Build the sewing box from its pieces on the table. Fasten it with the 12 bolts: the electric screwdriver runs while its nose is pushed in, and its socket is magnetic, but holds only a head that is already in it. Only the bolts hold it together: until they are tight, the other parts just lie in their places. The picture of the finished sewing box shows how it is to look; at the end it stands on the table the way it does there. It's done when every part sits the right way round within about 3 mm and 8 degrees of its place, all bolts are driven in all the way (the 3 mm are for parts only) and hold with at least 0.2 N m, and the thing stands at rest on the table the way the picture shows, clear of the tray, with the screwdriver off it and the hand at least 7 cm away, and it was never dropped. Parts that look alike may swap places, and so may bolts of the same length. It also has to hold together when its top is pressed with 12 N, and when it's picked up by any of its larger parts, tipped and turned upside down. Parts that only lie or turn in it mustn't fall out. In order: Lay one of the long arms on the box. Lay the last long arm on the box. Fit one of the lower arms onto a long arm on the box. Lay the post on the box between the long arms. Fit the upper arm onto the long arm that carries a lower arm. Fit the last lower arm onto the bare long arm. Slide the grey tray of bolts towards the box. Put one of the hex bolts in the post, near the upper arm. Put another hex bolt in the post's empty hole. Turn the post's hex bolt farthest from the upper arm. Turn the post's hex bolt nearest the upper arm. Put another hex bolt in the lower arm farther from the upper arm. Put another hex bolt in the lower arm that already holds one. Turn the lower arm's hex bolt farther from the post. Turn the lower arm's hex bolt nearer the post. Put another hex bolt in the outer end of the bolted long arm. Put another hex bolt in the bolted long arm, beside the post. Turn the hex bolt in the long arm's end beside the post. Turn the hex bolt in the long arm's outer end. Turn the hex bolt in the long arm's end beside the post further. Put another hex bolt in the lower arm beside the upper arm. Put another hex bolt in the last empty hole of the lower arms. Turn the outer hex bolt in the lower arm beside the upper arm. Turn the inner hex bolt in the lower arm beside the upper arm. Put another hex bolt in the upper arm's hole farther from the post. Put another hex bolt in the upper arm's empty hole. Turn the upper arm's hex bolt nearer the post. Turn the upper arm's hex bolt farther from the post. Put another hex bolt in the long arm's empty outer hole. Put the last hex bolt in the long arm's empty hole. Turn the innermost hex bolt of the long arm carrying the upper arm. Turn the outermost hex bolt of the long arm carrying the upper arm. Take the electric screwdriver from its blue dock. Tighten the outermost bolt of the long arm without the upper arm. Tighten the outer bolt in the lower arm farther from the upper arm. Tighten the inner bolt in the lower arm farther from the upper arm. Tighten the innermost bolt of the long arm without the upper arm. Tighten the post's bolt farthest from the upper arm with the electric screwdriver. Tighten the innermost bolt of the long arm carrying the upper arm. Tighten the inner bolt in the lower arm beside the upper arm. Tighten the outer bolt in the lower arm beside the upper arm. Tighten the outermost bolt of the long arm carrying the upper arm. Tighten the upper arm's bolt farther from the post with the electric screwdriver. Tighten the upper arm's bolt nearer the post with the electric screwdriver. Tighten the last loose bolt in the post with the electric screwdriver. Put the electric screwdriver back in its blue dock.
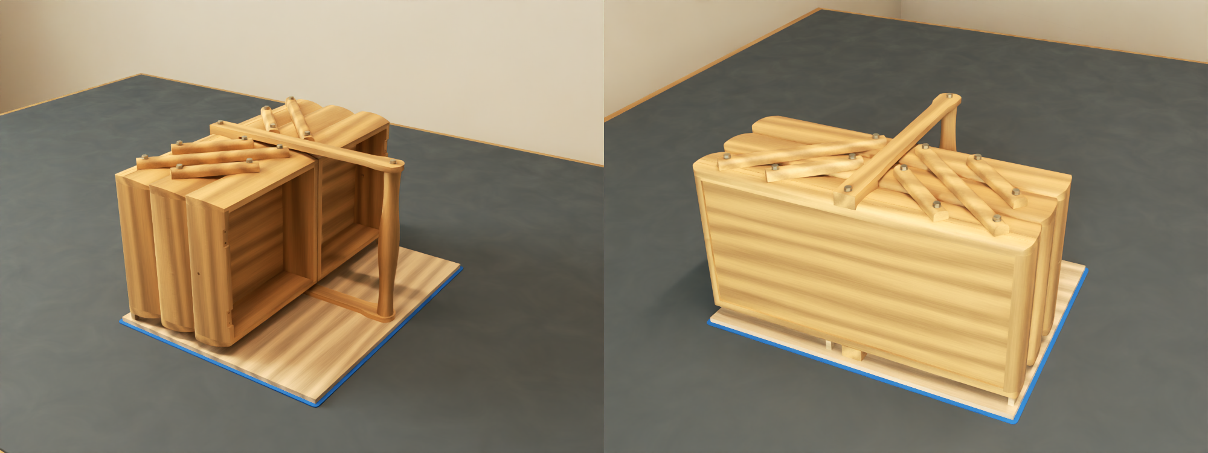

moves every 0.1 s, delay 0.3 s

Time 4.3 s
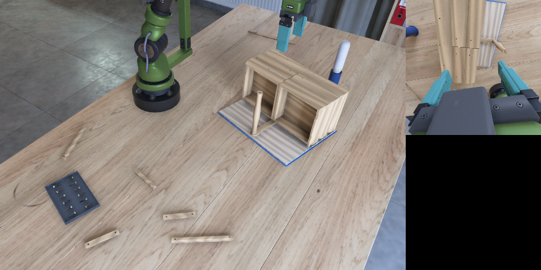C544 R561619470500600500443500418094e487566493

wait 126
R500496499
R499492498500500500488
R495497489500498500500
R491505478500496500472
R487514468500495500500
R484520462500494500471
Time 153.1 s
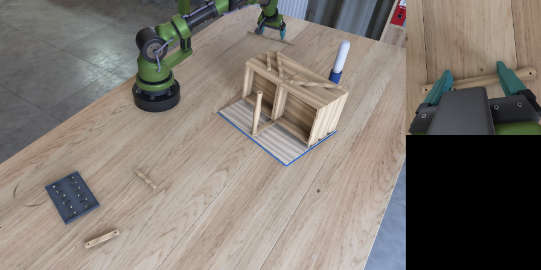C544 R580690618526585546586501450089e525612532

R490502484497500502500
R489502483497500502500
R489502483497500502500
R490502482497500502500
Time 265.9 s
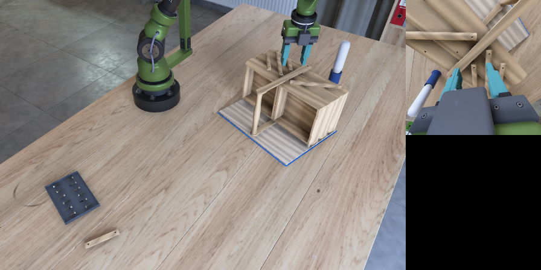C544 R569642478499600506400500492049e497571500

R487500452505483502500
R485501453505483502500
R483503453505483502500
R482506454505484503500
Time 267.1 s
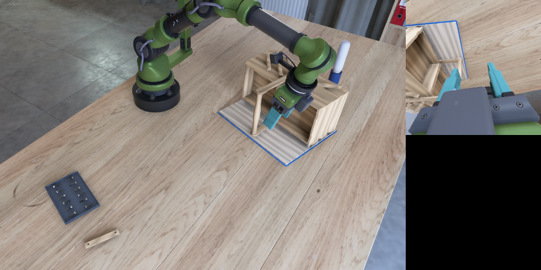C544 R547649419478595521431500428056e506588465

R465511465502485505500
R463513466502485505500
R462512466502485505500
R461512466502485505500
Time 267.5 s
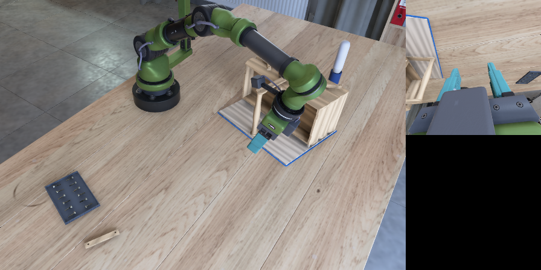C544 R534653403468593520449501414056e505596455

R459512468501485505500
R457512470501485504500
R457511471501485504500
R457510472500486505500
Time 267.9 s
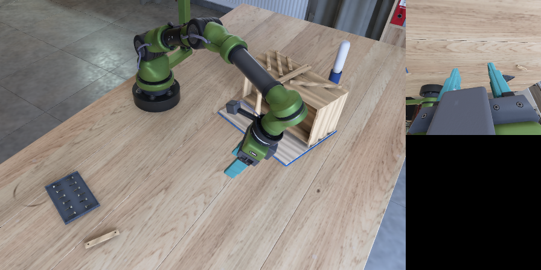C544 R517659388458590514469500405056e502601448

R457510475500486505500
R456510478500486505500
R455510481499486505500
R454510482499485505500
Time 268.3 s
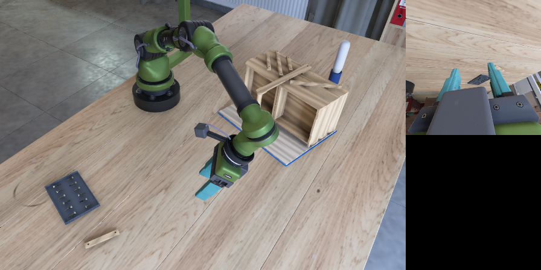C544 R498664376450586505490500401056e496601444

R453509484499486505500
R452509485499486505500
R452509486499486505500
R451509487499486505500
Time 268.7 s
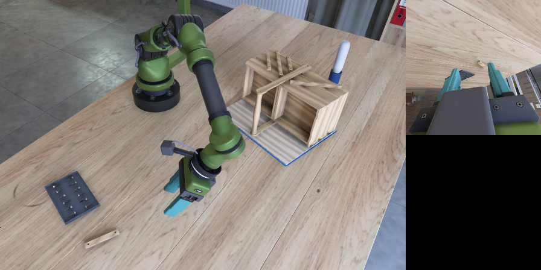C544 R479668368444583494512500401056e490597443

R451510488498486505500
R452511489498487504500
R459510491498488503500
R468509493499490503500
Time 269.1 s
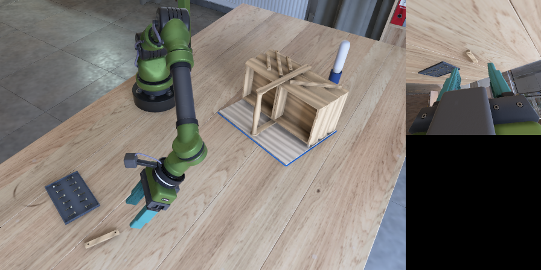C544 R458672362441578481532500405056e482593443

R481509495499494502500
R492509498
R498506500
hold
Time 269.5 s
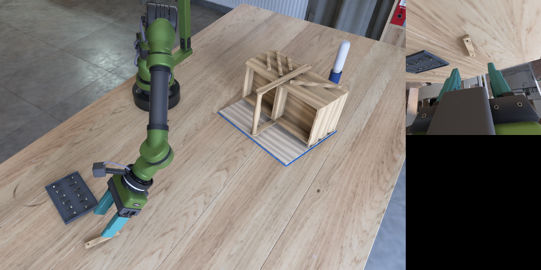C544 R442676359441575470546500411056e476591442

hold
hold
hold
hold
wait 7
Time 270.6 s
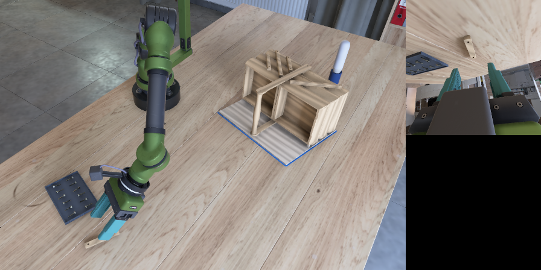C544 R440679359441575469547500412056e475592441

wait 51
R500501500500500500496
R500504499
R500509499500499500496
R500517500500499500496
R500524500500500501496
R500522500
R500515500500500500496
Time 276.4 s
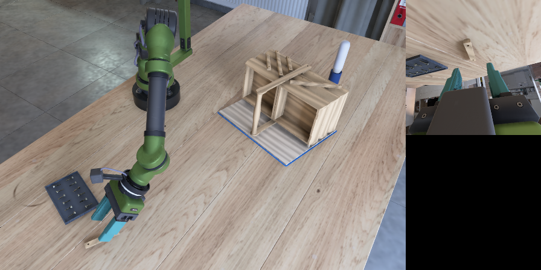C544 R440681358442575468548500412052e475593440

R500508500500500499496
R500504500
R500502500500500500496
hold
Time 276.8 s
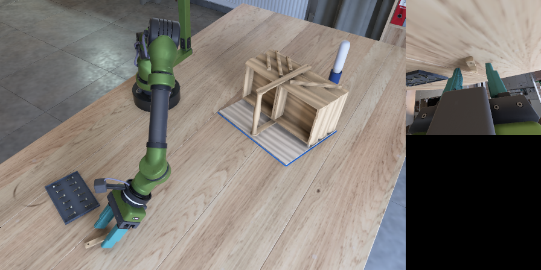C544 R440689358441574469547500412048e477597437

R500500500500500500496
R500500500
R500500500500500500496
hold
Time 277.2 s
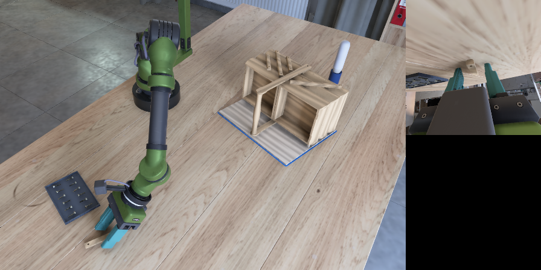C544 R440690358441574469547500412040e477598437

R500500500500500500496
hold
R500500500500500500496
hold
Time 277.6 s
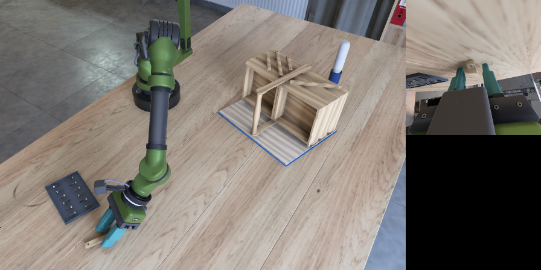C544 R440690358441575469547500412032e477598437

R500500500500500500496
hold
R500500500500500500496
hold
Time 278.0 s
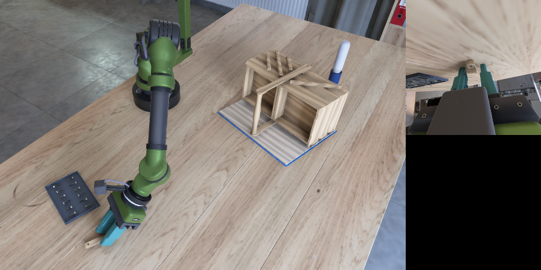C544 R440690358441575469547500412024e477598437

R500500500500500500496
hold
R500500500500500500496
hold
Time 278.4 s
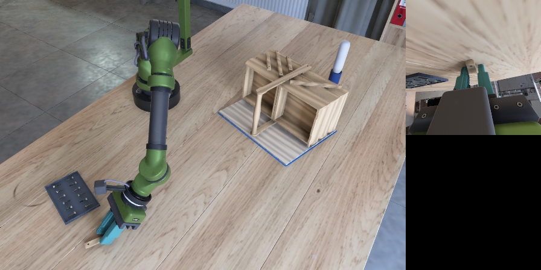C544 R440690358441575469547500412016e477598437

R500500500500500500497
hold
R500500500500500500497
R500500500500500500497
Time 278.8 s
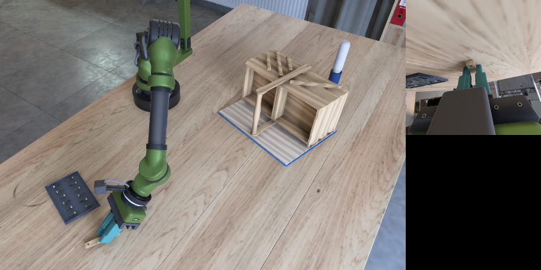C544 R440690358441575469547500412012e477598437

R500500500500500500497
R500500500500500500497
R500500500500500500497
R500500500500500500497
R500500500500500500497
R500500500500500500497
R500500500500500500497
R500500500500500500497
R500500500500500500497
R500500500500500500497
hold
R500500500500500500497
hold
hold
R500500500500500500497
R500500500500500500497
hold
hold
hold
hold
hold
R500500500500500500497
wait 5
R500500500500500500497
hold
R500500500500500500497
hold
hold
hold
R500500500500500500497
hold
hold
R500496500
R500491500500500500497
R502482501500500499500
R505476502501500497500
R512475506504500493500
R518479510507500489500
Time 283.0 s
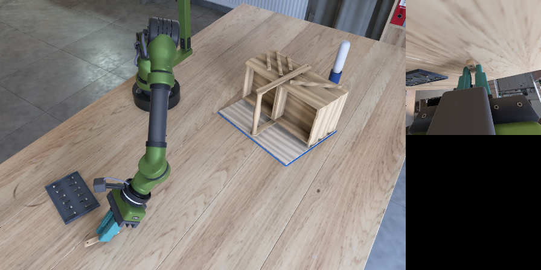C544 R440688358441575469547500412012e477597438

R523486512508501486500
R526494513509501484500
R527498513509501484500
R527498513509501484497
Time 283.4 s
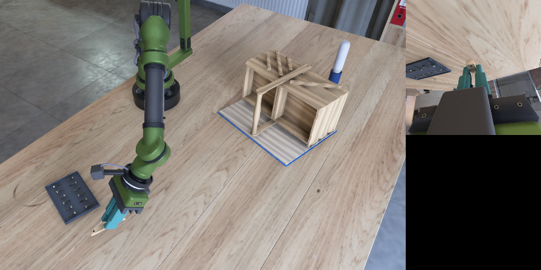C544 R446678361451583474547500412012e472589442

R527499512508501484497
R527500512508501483500
R527499513509500483500
R527498514509500484500
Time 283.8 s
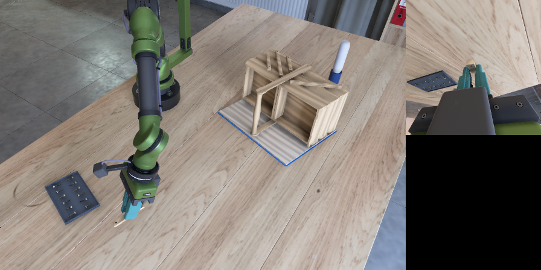C544 R458676367472595486546501411012e466586444

R527499514508501484500e496500500
R528500514508501484500
R528499514508501484500e500502498
R527499513509501484500e501503497
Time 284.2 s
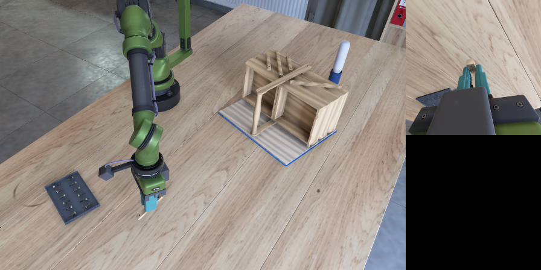C544 R470676373496600498546500411012e461586444

R528499513508500484500e501504496
R528498513508500484500
R527498513508501483500e496505495
R526498512508501483500
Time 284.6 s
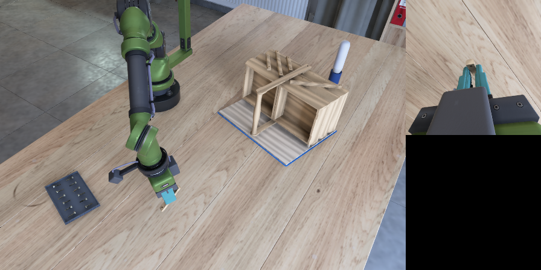C544 R482675378519598510545501410012e461586443

R526499513508501484500e498507494
R526498513508501484500
R526498513508501484500e501507494
R525499513508501484500
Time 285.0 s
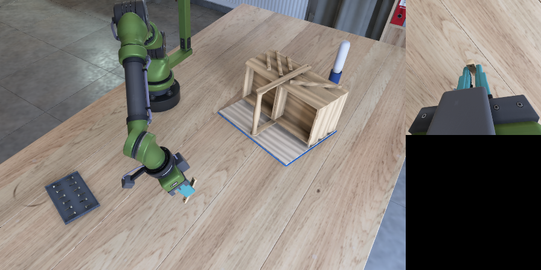C544 R493675384542588521544500410012e459588441

R522505511507500486500
R517512508505500489500e500514490
R510514504503501494500
R504513502501501498497e506507495
